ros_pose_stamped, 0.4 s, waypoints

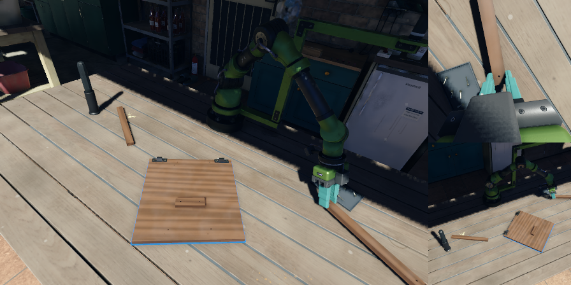R 208 495 43, 14 31 -94, 91 -42 0, 25. Camera 792 431 593, -67 -40 -62, -57 82 8
pose: {position: {x: 0.2079, y: 0.4951, z: 0.0434}, orientation: {x: -0.830, y: -0.530, z: -0.145, w: 0.091}}
gripper: {position: 0.0252}

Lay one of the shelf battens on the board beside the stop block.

pose: {position: {x: 0.2205, y: 0.4744, z: 0.1741}, orientation: {x: -0.804, y: -0.591, z: -0.056, w: 0.041}}
gripper: {position: 0.0000}
